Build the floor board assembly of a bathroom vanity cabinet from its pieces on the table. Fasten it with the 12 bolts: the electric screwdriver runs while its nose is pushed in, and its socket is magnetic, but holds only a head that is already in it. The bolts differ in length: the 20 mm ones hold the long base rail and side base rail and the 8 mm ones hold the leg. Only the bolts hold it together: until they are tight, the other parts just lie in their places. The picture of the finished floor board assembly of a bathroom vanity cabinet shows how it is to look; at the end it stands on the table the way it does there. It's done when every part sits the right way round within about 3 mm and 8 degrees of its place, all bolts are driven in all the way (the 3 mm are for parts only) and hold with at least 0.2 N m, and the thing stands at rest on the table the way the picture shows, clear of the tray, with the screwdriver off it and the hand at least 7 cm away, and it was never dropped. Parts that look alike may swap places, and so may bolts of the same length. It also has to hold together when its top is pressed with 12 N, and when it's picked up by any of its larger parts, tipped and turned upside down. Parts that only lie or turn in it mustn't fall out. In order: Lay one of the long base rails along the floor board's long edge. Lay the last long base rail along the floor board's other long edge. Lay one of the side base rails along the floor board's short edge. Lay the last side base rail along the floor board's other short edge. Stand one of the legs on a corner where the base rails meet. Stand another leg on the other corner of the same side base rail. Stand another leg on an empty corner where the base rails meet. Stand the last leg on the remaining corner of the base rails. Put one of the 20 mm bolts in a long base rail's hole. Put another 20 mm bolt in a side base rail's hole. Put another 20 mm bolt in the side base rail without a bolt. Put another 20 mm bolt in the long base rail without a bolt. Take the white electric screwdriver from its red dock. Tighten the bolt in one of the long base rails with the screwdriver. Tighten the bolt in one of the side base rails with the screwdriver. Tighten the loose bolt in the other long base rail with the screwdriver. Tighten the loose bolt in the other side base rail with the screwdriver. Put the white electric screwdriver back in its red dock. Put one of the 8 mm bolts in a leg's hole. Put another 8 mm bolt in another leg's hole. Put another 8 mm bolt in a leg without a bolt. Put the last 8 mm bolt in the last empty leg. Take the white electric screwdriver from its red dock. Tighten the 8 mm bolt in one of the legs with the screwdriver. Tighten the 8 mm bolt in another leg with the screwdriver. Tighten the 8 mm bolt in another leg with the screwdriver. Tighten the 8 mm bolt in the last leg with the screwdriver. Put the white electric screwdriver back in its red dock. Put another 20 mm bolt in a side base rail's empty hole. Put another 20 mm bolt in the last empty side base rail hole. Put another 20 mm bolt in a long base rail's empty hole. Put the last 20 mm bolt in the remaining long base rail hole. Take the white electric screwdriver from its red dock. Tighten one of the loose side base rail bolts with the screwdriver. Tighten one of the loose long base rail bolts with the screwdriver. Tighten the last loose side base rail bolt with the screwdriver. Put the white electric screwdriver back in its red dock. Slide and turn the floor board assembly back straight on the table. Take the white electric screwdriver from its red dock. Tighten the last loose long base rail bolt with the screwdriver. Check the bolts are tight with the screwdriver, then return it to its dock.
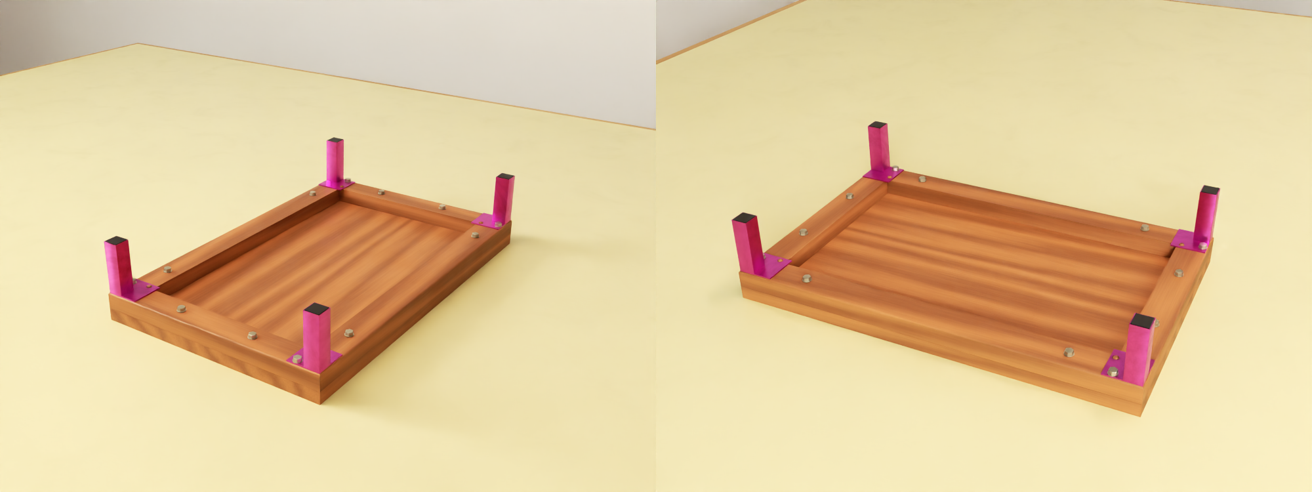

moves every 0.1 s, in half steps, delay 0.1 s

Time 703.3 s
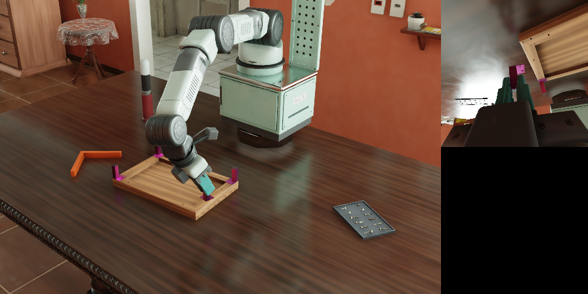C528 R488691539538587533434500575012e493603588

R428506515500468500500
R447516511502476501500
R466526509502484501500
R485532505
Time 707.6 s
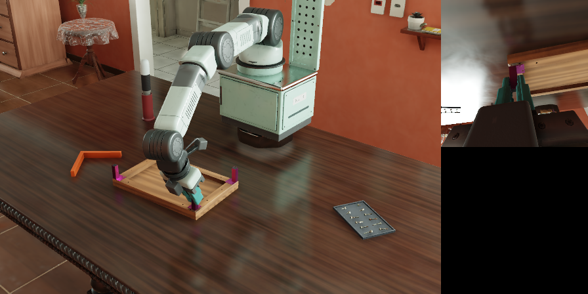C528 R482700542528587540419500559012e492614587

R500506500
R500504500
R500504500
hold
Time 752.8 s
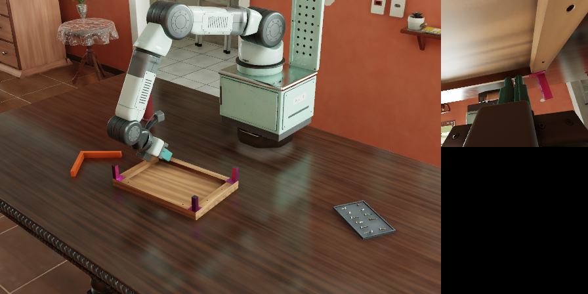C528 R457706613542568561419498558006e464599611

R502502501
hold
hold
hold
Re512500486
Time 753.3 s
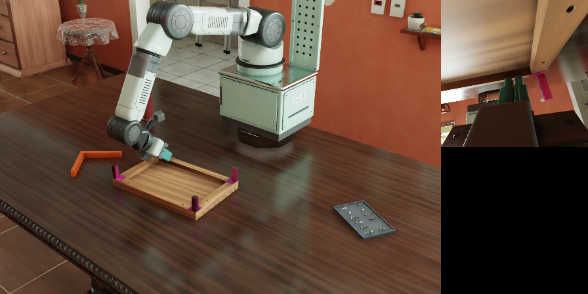C528 R457706613542568561419498558006e464599611

hold
hold
hold
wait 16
R502498501
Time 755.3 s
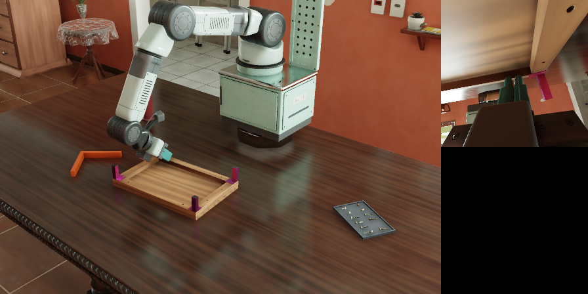C528 R457706613542568561419498558006e465599609

hold
R500498500503500499500
R501498498506500499500
hold
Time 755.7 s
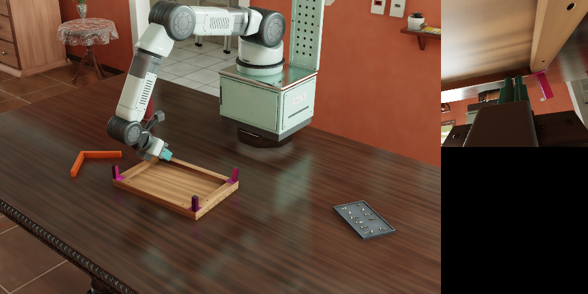C528 R457706613542567561419498558006e466599609

R500500500
hold
hold
hold
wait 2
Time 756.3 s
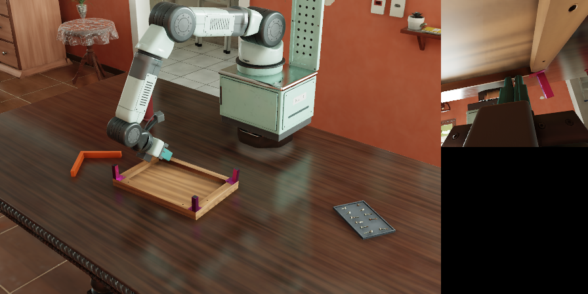C528 R457706613542566562419497558006e466600609

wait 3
R500500500503500499500
hold
R498500499504500498500
R498500499504500498500
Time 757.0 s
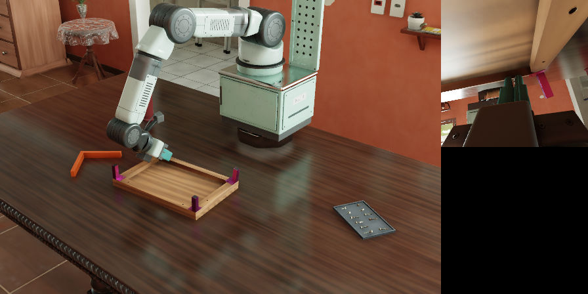C528 R457706613542565563419497558006e466601608

hold
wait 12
R500502500
hold
R500502500
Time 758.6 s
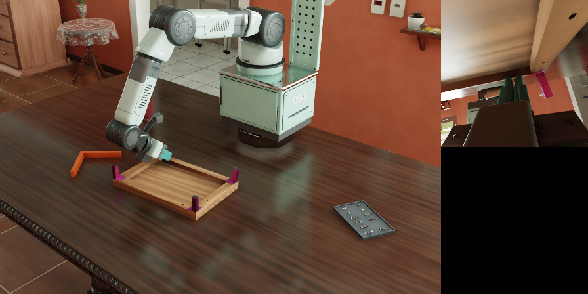C528 R457706613543564564419496558006e466602608

hold
hold
R500502500
hold
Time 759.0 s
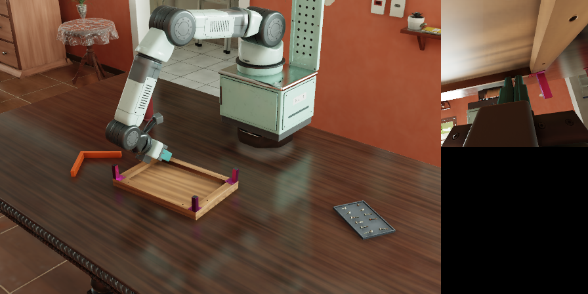C528 R457706613543564564419497558006e466603608

hold
hold
R502502501
hold
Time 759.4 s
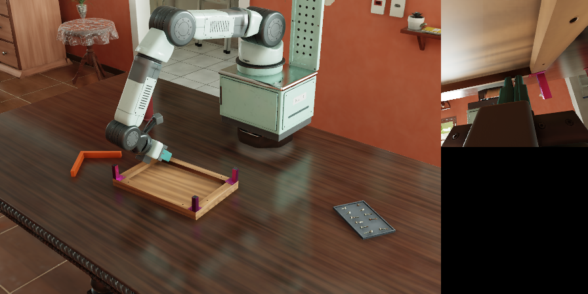C528 R457706613543564564419497558006e466603608

hold
R500500500
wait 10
R500498500
R500496500
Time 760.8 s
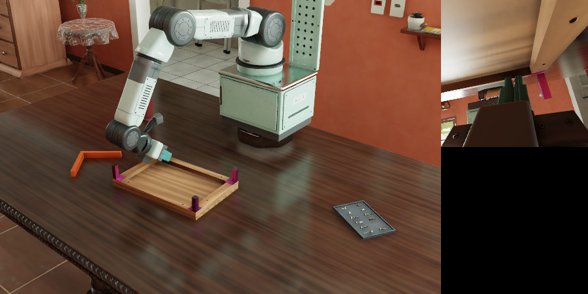C528 R457706613543564564419497558006e466603608

R499494497
R496494495496500499500
R492494490493500500500
R490496489493500500500
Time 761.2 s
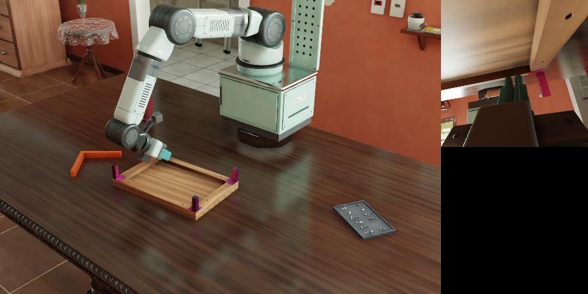C528 R456705612543565563419498558006e466602608

R490496486493500500500
R490498489491500499500
R492498490
R496500495496500499500
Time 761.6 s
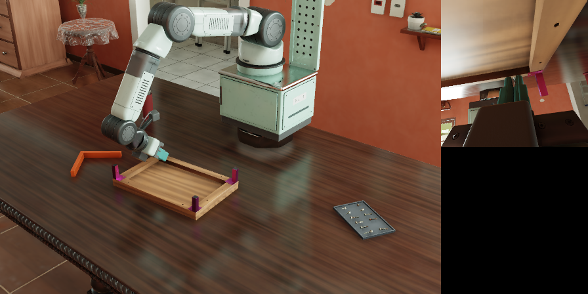C528 R454704610543568559419501558006e465600610

hold
hold
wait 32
R501500503
R504502505
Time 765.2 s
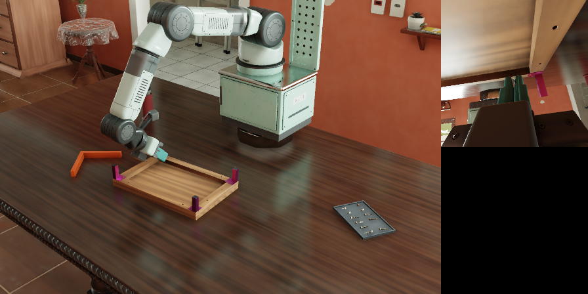C528 R454704609543569558419502558006e464600610

R506502506499500502500
R506502506
R505502508
R505502508
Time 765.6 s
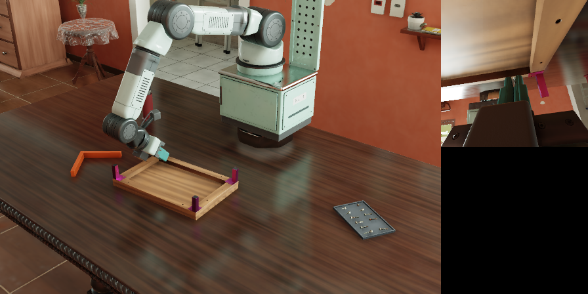C528 R455705610543569558419502558006e465599610

R505502508501500503500
R505502508
R506502506
R506500506
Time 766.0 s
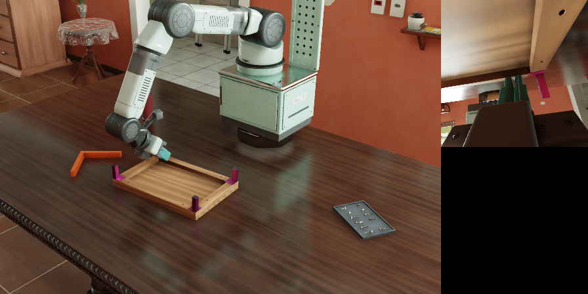C528 R456705612542570558419501558006e465598610

R505500508499500502500
R505502508
hold
hold
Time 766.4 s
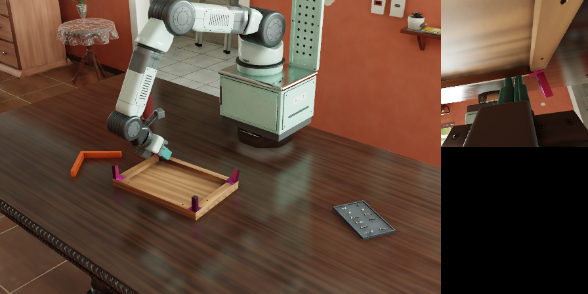C528 R457705613541571558419500558006e465596611

hold
R502504504
hold
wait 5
R502506501499500502500
